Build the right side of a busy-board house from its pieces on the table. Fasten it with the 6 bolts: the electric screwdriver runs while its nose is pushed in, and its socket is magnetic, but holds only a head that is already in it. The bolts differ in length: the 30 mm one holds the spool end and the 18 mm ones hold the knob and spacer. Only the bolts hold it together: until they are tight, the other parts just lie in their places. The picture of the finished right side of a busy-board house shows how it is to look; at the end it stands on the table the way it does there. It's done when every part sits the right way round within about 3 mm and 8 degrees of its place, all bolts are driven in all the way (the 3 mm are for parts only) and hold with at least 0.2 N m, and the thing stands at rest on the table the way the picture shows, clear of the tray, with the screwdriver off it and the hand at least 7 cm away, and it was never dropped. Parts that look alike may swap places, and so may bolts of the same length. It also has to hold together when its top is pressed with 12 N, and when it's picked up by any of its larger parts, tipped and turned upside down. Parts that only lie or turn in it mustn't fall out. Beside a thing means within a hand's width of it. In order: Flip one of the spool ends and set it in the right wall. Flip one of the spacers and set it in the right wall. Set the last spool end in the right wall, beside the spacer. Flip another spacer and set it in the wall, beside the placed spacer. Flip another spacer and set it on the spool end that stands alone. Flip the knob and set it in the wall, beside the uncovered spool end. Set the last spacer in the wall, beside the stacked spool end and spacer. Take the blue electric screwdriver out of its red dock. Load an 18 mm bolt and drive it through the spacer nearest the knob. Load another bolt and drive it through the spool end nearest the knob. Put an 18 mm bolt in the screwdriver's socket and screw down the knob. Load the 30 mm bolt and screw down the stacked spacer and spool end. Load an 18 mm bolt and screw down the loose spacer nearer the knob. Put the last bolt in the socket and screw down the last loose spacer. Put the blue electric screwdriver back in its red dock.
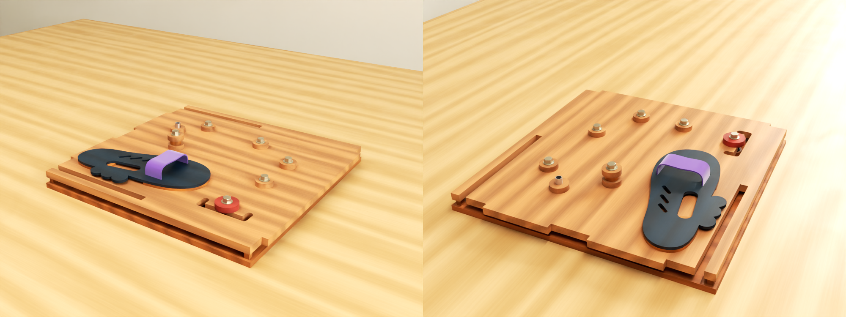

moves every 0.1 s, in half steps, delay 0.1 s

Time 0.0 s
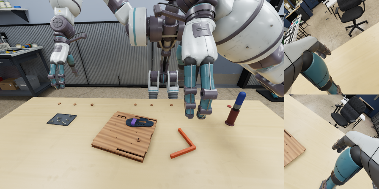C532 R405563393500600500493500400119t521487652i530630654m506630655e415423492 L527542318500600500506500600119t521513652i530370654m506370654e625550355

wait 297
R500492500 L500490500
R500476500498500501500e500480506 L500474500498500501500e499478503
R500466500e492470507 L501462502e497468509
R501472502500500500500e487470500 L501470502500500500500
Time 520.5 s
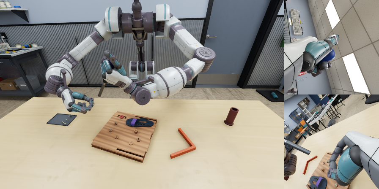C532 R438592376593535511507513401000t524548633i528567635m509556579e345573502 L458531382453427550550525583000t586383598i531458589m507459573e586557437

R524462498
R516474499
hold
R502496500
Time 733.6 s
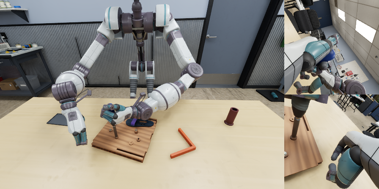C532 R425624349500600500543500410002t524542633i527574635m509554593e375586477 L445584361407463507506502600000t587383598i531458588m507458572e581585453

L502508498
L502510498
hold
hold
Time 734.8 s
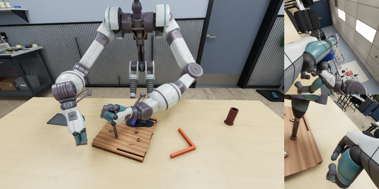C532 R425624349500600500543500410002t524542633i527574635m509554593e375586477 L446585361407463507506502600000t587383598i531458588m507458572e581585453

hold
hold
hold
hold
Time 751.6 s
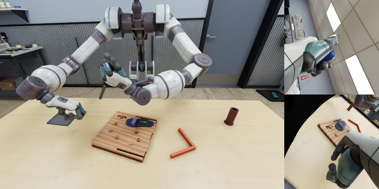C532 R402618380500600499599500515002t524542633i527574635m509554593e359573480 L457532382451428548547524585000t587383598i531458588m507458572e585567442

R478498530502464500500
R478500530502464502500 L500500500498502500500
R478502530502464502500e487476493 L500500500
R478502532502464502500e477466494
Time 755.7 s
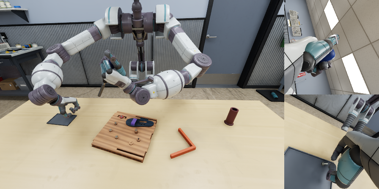C532 R381632406500600500534500594002t524542633i527574635m509554593e345552481 L457531383453427550548526584000t587383598i531458588m507458572e585567441

R492506505
R492506503
R494506500
R498508500
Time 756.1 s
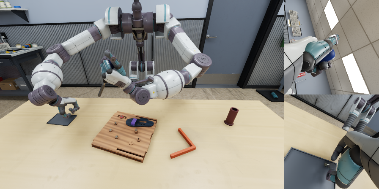C532 R379633407499600500534500594002t524542633i527574635m509554593e345552481 L457531383453427550548526584000t587383598i531458588m507458572e585567441

R500508500
R500508500
R500508500
R500506500
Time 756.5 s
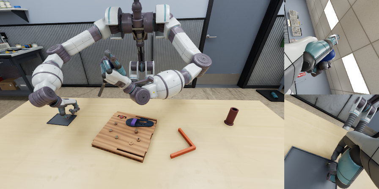C532 R379635407499600500534500594002t524542633i527574635m509554593e345553481 L457531383453427550548526584000t587383598i531458588m507458572e585567441

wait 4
Rt500501500
Rt500505500i501496500
Ri501495500
Rt500504500
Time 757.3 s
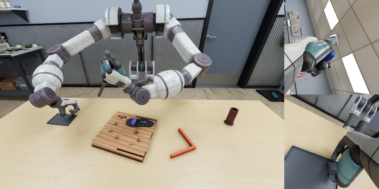C532 R379636407499600500534500594000t524546633i527571635m509554593e345553481 L457531383453427550548526584000t587383598i531458588m507458572e585567441

Rt500503500i500495500
Rt500503500i500495500
Rt500503500
R496500498t500499500i500499500
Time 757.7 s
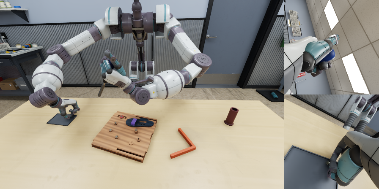C532 R379635407499600500534500594000t524549633i528566636m509554593e345553481 L457531383453427550548526584000t587383598i531458588m507458572e585567441

R488502495t500502499i500497499m500500499
R481502493t501503498i501496498m500499496
R479500491e502490494
R479500491t500503499m500500496
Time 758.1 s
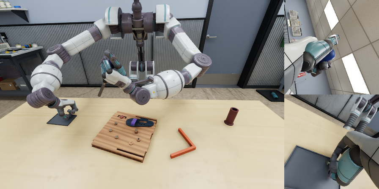C532 R376636405499600500534500594000t524549633i528565635m509554590e345552480 L457531383453427550548526584000t587383598i531458588m507458572e585567441

R479500491m500500496
R479502493m500500496
R479502491m500500496
R479502489m500500496
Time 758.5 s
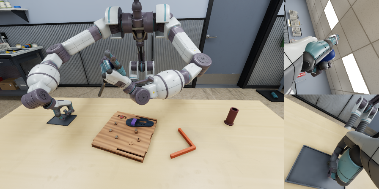C532 R371635404499600500534500594000t524549632i528565635m509554584e346551479 L457531383453427550548526584000t587383598i531458588m507458572e585566441

R479500489m500501497
R479502489m500501498
R479502491
R481502491
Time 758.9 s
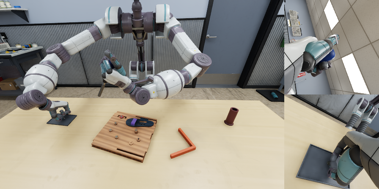C532 R367635401499600500534500594000t524549632i528565635m509555581e347551478 L457531383453427550548526584000t587383598i531458588m507458572e585566441

R483502491
R490500495t501501499i500499499m500500501
R496500498t500497500i499504500m500499506
Rt500494500i499508500m500499509
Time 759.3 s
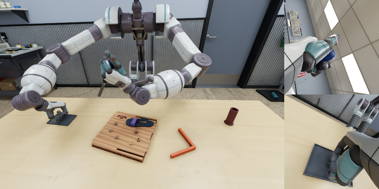C532 R364635400499600500534500594000t524548632i528566635m509554583e347551477 L457531383453427550548526584000t587383598i531458588m507458572e585566441

R502500500t500494501i499508501m500498506
Rt500495501m500499504
Rm500501504
Rt500499500
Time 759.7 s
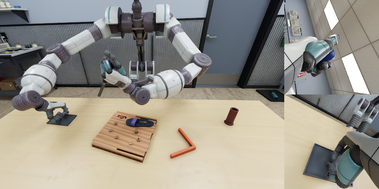C532 R365635400499600500534500594001t524542633i527574636m509553591e347551477 L457531383453427550548526584000t587383598i531458588m507458572e585566441

hold
R504494500
R510484497
R514478495
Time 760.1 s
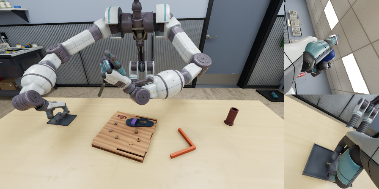C532 R366634400499600500534500594002t524542633i527574636m509554593e347551477 L457531383453427550548526584000t587383598i531458588m507458572e585566441

R514478493
R510486495
R504494498
hold
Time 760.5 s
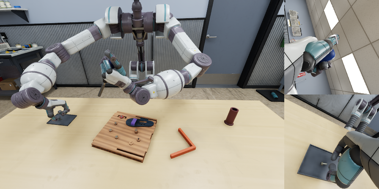C532 R367631399499600500534500594002t524542633i527574636m509554593e347550476 L457531383453427550548526584000t587383598i531458588m507458572e585566441

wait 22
R498502500
R494504502500498500500
R490506503500496500500
R490506503
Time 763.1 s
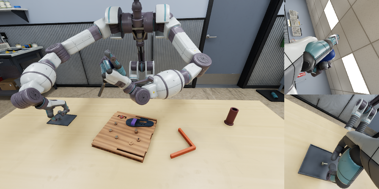C532 R367632399499600500533500594002t524542633i527574636m509554593e347550477 L457531383453427550548526584000t587383598i531458588m507458572e585566441

R490506503500498500500
R490508501500498500500
R492508501500498500500
R494508502500498500500
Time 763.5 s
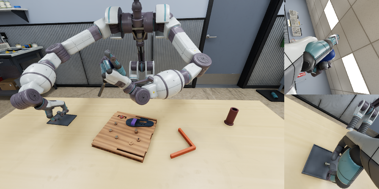C532 R364633399500600500531500595002t524542633i527574636m509554593e348550477 L457531383453427550548526584000t587383598i531458588m507458572e585566441

R496510502500498500500
R498510500
R500510500
R500510500
